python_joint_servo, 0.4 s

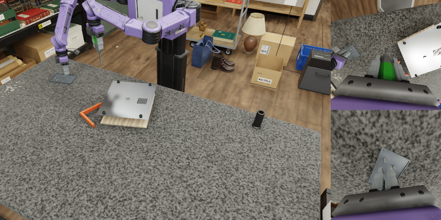R joints 103 54 40 89 -65 -58 72, 510 -379 46, 3 -2 -100, 48 88 0, 12. L joints 83 -3 104 81 -53 -129 122, 430 -118 275, 0 1 -100, 13 99 1, 33. Torso joints 786. Base. Camera 1252 941 919, -62 -45 -65, -60 80 1
right.servo_j([1.803, 0.944, 0.691, 1.548, -1.141, -1.015, 1.265])
right.gripper.move(0.012)
left.servo_j([1.454, -0.052, 1.809, 1.416, -0.922, -2.256, 2.123])
left.gripper.move(0.033)
torso.move(0.786)
base.move(0.000, 0.000, 0.000)

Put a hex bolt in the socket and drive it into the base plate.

right.servo_j([1.815, 0.949, 0.690, 1.557, -1.139, -1.026, 1.269])
left.servo_j([1.470, -0.178, 1.820, 1.278, -0.950, -2.250, 2.070])
left.gripper.move(0.023)
torso.move(0.781)
